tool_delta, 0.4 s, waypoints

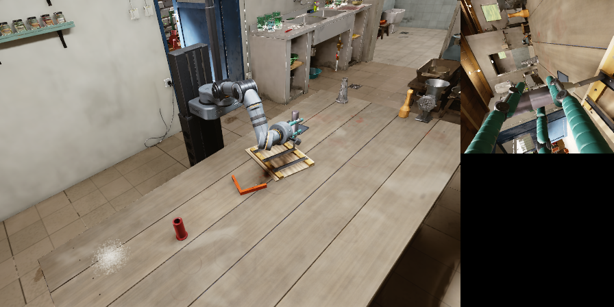R 264 724 1207, 60 24 76, 26 84 -47, 52. Base. Camera 1657, -6 58 81, 99 10 0

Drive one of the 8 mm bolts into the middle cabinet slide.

R498501500500500500461 B500500500
